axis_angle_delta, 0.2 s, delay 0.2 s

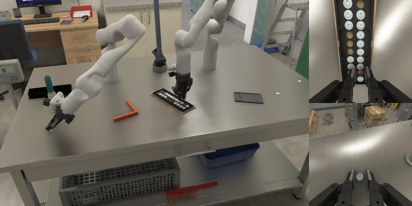R 517 -646 39, -23 -67 -71, -95 31 1, 26. L 448 15 57, 0 0 -100, -46 89 0, 21. Camera 1579 -364 778, -82 17 -54, 21 98 -2

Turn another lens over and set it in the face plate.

right position: 0.0 -0.1 -1.3; rotation: -0.13 -0.29 0.95 0.3
left rotation: -0.10 0.88 -0.46 0.2
